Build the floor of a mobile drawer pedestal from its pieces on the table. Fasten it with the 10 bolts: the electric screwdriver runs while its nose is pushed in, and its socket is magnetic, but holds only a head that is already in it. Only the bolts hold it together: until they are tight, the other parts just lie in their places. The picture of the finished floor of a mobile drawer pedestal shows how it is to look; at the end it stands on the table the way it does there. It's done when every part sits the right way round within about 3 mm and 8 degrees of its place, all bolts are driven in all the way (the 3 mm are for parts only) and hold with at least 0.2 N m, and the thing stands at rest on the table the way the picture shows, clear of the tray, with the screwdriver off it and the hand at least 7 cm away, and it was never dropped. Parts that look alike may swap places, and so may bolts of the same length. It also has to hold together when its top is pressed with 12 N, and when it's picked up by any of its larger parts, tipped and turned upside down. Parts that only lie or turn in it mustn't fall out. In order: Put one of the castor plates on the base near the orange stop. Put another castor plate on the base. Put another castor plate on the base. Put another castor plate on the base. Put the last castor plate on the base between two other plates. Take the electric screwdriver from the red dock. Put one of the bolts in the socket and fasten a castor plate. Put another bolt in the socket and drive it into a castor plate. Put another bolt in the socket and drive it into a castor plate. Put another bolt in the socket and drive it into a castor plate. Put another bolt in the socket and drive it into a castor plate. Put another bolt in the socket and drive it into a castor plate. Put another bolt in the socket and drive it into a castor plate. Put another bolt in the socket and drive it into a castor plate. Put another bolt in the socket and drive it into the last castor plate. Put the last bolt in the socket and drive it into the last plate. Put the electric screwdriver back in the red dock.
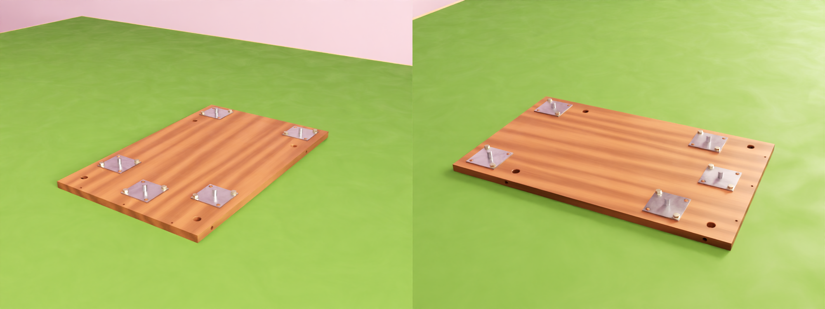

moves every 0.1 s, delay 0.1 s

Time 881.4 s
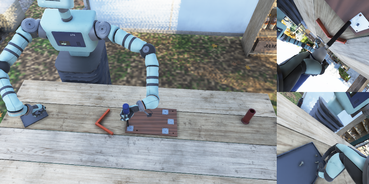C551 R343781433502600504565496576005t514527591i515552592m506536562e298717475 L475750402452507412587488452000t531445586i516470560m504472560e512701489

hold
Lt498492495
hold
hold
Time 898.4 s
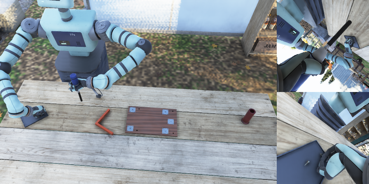C551 R342786434502600504566496575000t515532590i516543592m506536559e298720476 L402720433418505443556487418000t530445586i516470560m505472560e505687481

R499494501496500495500
R499492502494500493500m500500499
R499492503493500491500 Lm500491488
R499490503491501489500
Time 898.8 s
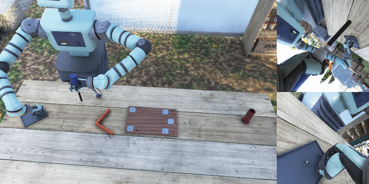C551 R342784433508600498566496575000t515533591i516543592m506536557e294720479 L402720433418505443556487418000t530445586i516470560m505472560e505687481

R500488503490501488500
R502487502490502488500e483502515
R504488502490504489500 Lt498493495m499491488
R508487503492506491500
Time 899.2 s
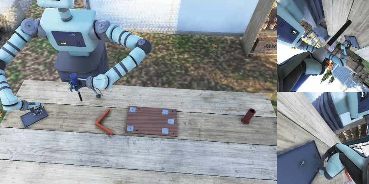C551 R343780433525595483566496575000t515533591i516543592m506537557e285721485 L402719433418505443556487418000t530445586i516470560m505472560e505686481

R512487504494508493500
R515487503495512495500
R518488503497514497500
R519489503499516498500
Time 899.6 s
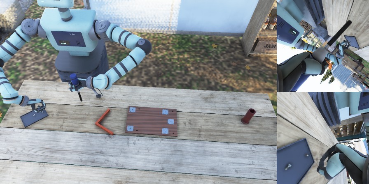C551 R348775434531590469576497565000t515533591i516543592m506537557e280722491 L402720433418505443556487418000t530445585i516470560m504472560e505686481

R521491503499516499500
R522492503498516499500
R521492502498515499500
R519494502497514499500 Lm500491488
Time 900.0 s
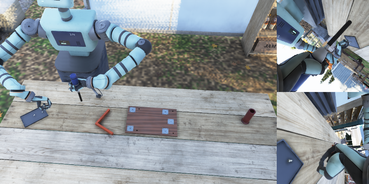C551 R357771435523589460589497545000t515533591i516543592m506537557e279722492 L402720433418505443556487418000t530445585i516470560m504472560e505686481

R517496503496513499500t500502499
R516496503495511498500
R515496503494510498500
R514496503493509498500
